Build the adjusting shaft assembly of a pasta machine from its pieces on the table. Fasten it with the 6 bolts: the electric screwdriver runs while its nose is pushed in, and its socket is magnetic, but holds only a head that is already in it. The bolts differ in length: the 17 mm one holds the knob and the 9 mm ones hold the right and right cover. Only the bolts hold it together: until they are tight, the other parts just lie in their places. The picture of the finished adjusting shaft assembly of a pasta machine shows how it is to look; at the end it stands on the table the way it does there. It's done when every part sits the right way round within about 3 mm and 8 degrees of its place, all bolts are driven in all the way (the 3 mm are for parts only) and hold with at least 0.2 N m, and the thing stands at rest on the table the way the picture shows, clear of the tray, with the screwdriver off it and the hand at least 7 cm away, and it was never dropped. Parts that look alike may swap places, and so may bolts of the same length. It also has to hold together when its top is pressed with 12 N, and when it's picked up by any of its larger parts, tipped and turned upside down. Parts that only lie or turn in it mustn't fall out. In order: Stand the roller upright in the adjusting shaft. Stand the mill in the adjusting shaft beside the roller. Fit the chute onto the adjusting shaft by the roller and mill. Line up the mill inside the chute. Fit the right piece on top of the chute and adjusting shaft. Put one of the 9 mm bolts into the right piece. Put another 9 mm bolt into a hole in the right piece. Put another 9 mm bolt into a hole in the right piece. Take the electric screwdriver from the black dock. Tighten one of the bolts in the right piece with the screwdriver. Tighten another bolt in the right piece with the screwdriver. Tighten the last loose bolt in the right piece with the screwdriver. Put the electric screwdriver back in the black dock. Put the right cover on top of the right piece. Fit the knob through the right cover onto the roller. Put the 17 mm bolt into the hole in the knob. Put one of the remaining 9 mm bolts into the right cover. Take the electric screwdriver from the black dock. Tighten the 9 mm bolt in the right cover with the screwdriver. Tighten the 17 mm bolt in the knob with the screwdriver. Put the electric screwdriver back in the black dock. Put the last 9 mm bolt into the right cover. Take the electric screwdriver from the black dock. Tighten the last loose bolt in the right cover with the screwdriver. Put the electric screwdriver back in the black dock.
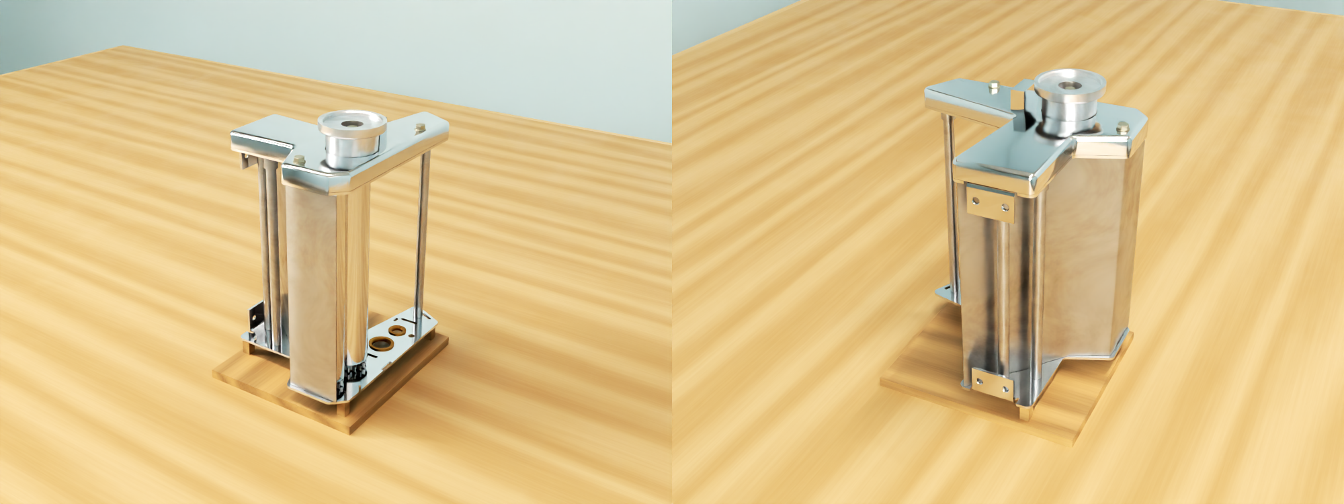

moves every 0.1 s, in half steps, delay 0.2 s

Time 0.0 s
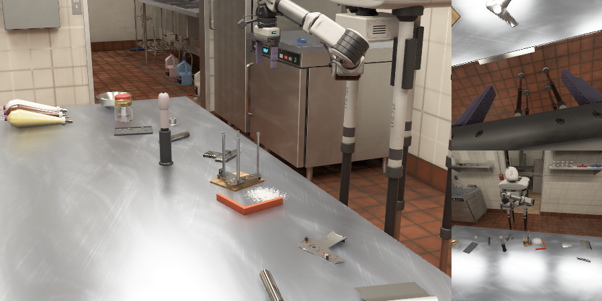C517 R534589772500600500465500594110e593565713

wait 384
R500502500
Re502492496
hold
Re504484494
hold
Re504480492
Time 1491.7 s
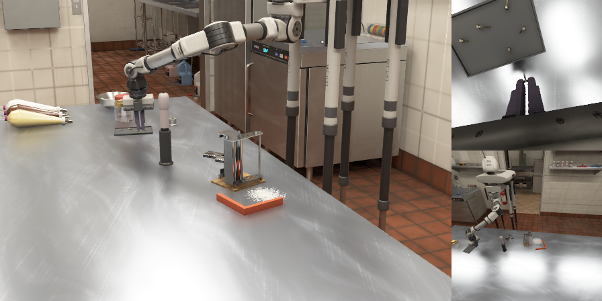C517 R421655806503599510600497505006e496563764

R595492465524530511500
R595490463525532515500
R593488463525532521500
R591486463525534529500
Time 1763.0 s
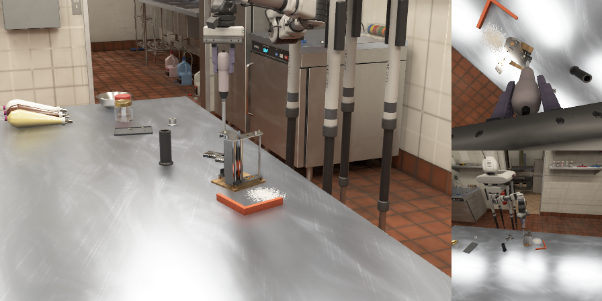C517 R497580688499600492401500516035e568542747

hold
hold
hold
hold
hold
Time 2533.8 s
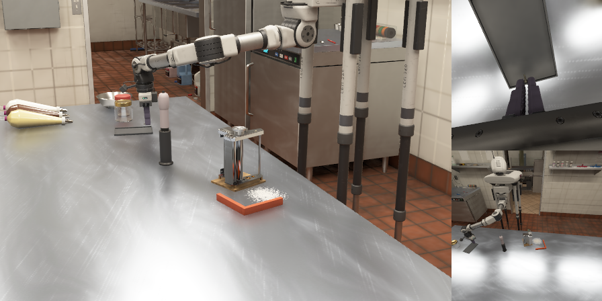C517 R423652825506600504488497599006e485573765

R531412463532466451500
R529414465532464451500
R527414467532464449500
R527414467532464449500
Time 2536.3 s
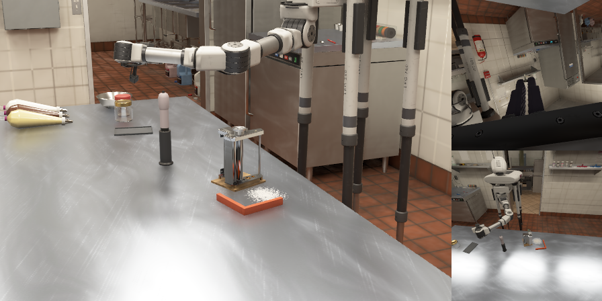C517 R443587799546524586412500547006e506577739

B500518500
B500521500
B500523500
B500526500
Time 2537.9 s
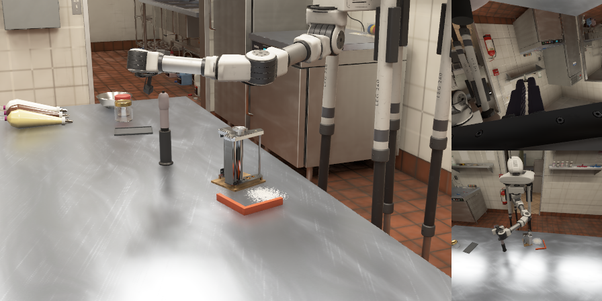C517 R462587751546524586412500547006e525577692

B500546500
B500545500
B500545500
B500545500
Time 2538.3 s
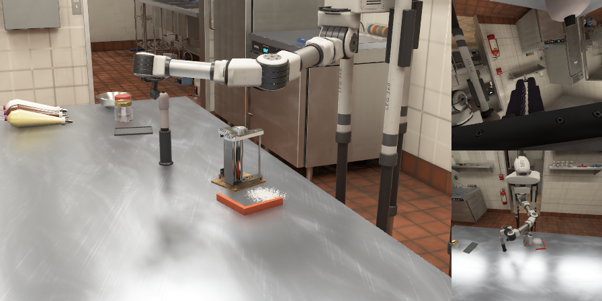C517 R469587732546523586412500547006e532577673

B500544500
B500543500
B500542500
B500540500
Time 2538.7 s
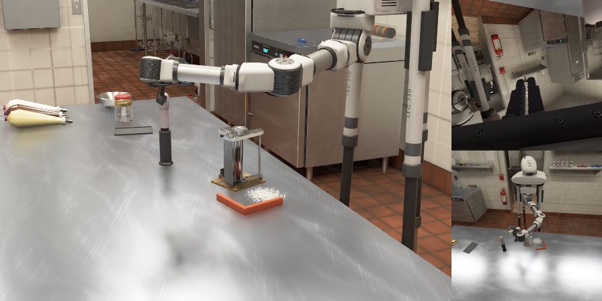C517 R476587714546523586412500547006e539577655

B500539500
B500537500
B500535500
B499533500
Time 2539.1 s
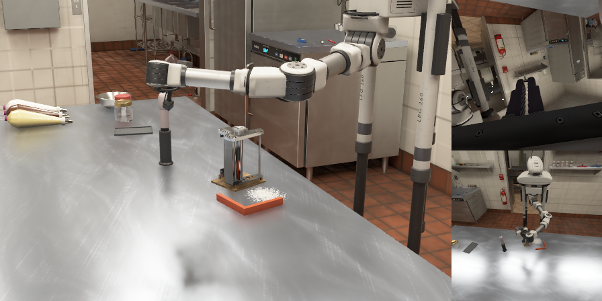C517 R482587698546523586412500547006e545577639

B499530500
B500528500
B500525500
B500522500
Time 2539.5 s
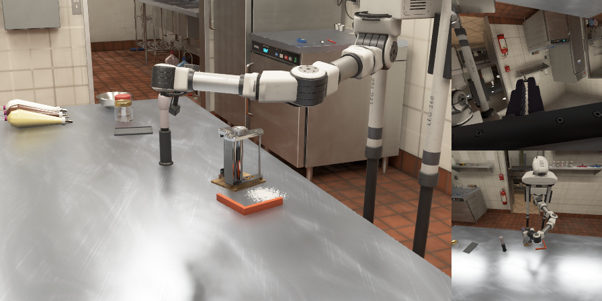C517 R487587685546523586412500547006e550577625

B500519501
B500517500
B500514500
B500510500
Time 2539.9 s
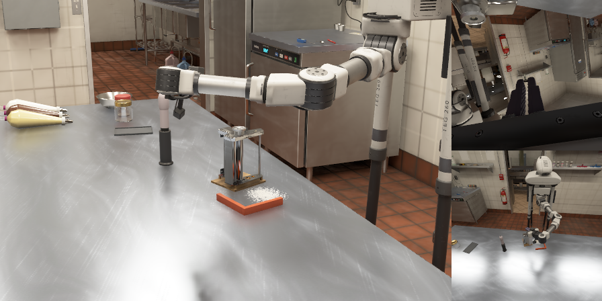C517 R491587675546523586412500547006e554577616

B500506500
B500503500
hold
hold
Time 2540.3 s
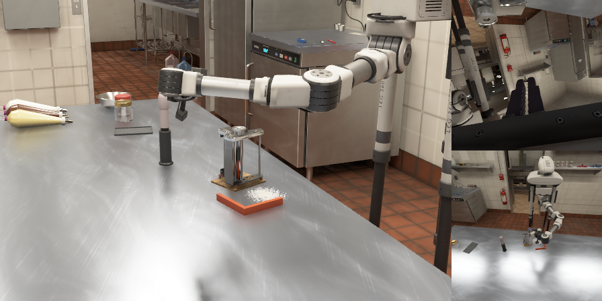C517 R493587671546523586412500547006e556577612

hold
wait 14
R500510500
R500528500
R498550502
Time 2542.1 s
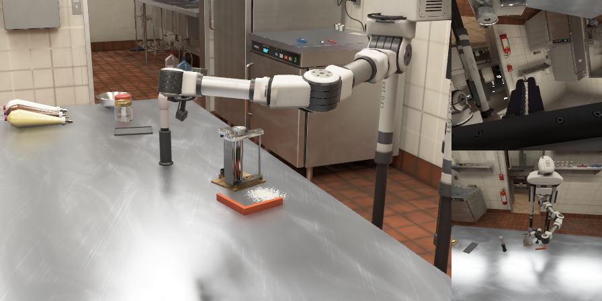C517 R493587671546524586412500547006e556577612

R496568504
R496580504
R498582504
R498568504e496524510
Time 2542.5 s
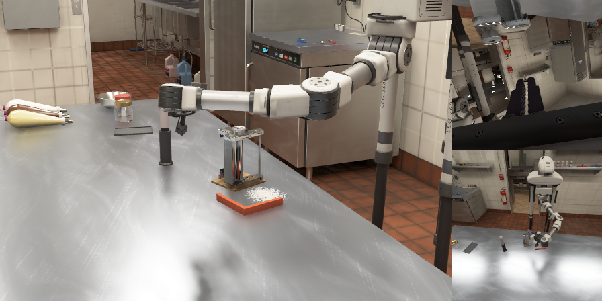C517 R492599671546523586412500547006e556582613

R498548502
R498526502
hold
R500502500
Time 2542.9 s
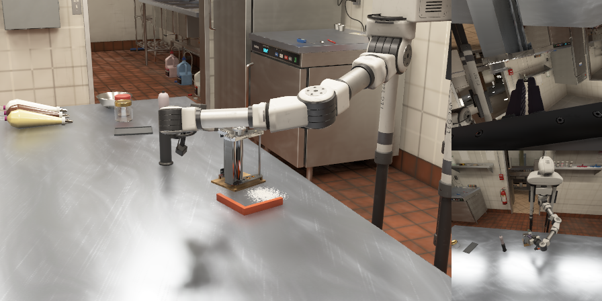C517 R492612672546523586412500547006e555588615

hold
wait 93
R510502498
R524506497500498500500
R532508497
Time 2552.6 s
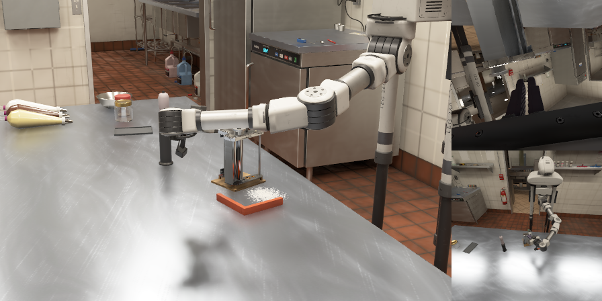C517 R492612672546523586412500547006e555589616

R534508499500498500500
R526512501
R516518503
R508516502
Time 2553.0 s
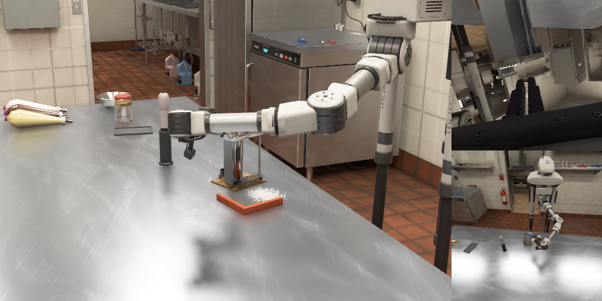C517 R498614671544524586411500545006e561591611

hold
R500502500
hold
hold
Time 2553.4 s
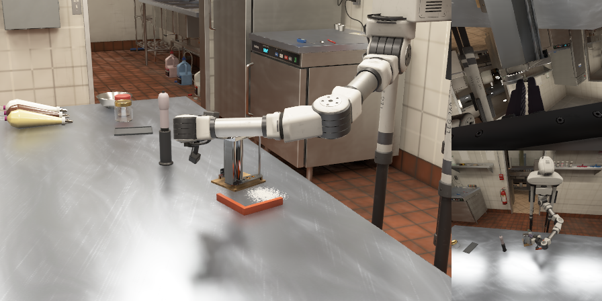C517 R500617672544524587411500545006e563593610

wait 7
R500504500
R500506500
R500506500
R500506498
R500506498
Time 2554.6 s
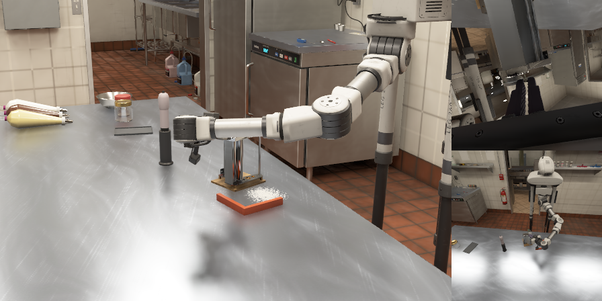C517 R500617672544524587411500545006e563593610

R500500500
hold
hold
hold
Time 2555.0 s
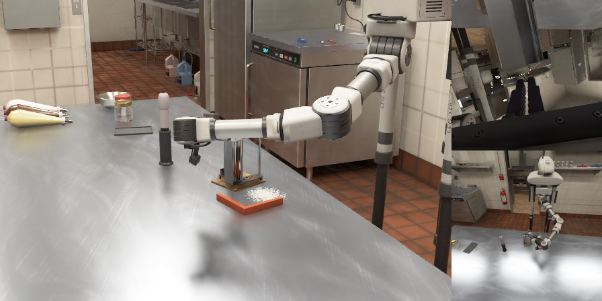C517 R500618672544523587411500545006e563594610

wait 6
R500502498
hold
hold
hold
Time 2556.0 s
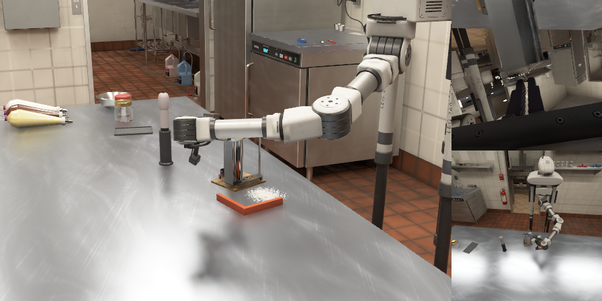C517 R500618672544523587411500545006e563593610

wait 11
R502502498498500502500
hold
R502502498
hold
hold
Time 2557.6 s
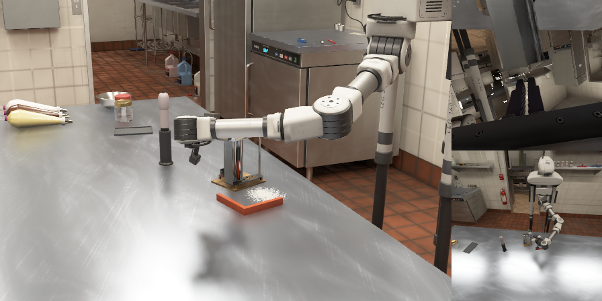C517 R500618671544524586411500545006e564593610

R502502500
hold
R502502502
R500502502
hold
R498502500
hold
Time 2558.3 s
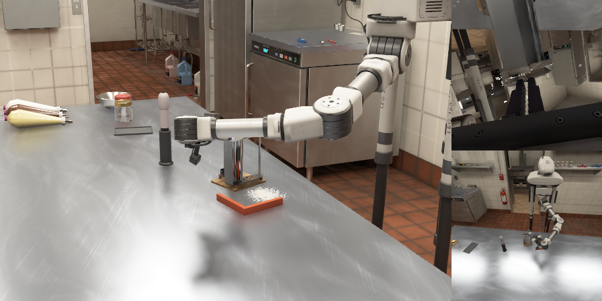C517 R500618671544524586411500545006e564593610

R498502498
hold
R502502498
hold
R504502500
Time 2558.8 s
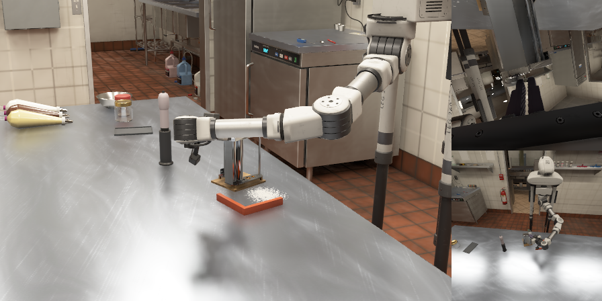C517 R500618671544524586411500545006e563593610

hold
R502502504
hold
R500500504
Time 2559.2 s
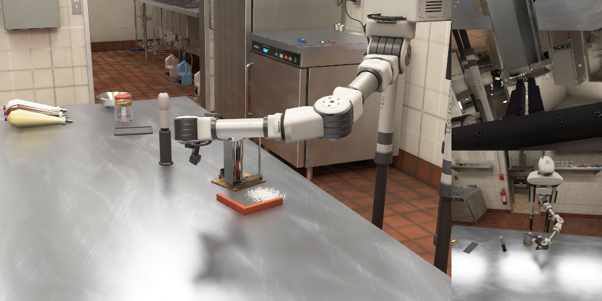C517 R500618671544524587411499545006e564593610

R498502500
hold
R498500498
R498500496
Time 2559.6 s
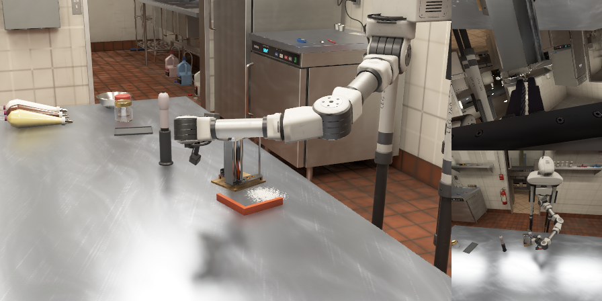C517 R500618672544524586411500546006e564594610

hold
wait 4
Re510604548
hold
R500506496
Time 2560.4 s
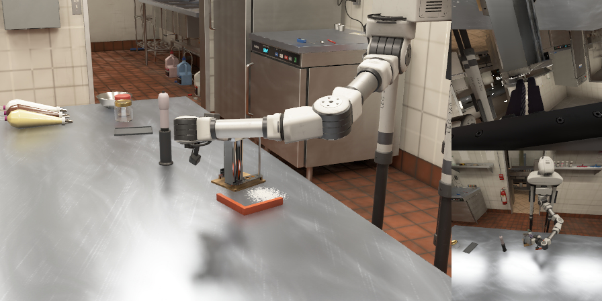C517 R500618671544525586411500546006e564594610

hold
hold
hold
R500502500
